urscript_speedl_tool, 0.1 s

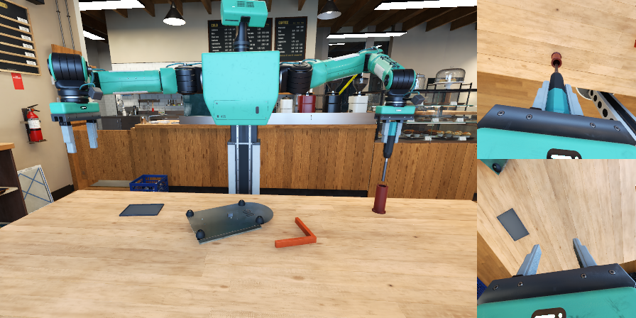R -443 119 643, 0 100 0, -24 0 -97, 60. L 557 141 839, -1 100 1, -100 -1 8, 28. Base. Camera 431, 0 24 97, 100 1 0

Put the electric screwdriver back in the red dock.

speedl(in_tool([0.000, 0.000, 0.000, 0.00, 0.00, 0.00]), a=5) # right
rq_move(116) # right
speedl(in_tool([0.008, -0.003, 0.049, 0.00, 0.00, 0.00]), a=5) # left
rq_move(255) # left
set_base([0.000, 0.000, 0.00])
